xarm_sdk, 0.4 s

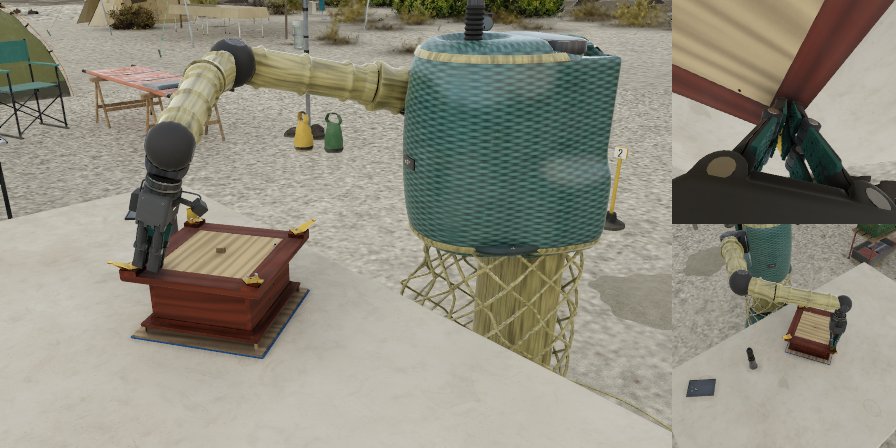R 817 201 169, 27 -12 -96, 39 92 -1, 6. Base. Camera 788 1321 661, -27 -89 -37, -96 30 -1
arm.set_servo_cartesian([817.2, 201.4, 168.6, -179.4, 17.1, 157.5])
arm.set_gripper_position(46)
base.move(0.0, 0.0, 0.0)

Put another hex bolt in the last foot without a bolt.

arm.set_servo_cartesian([815.7, 201.8, 165.9, -179.7, 20.2, 157.3])
arm.set_gripper_position(3)
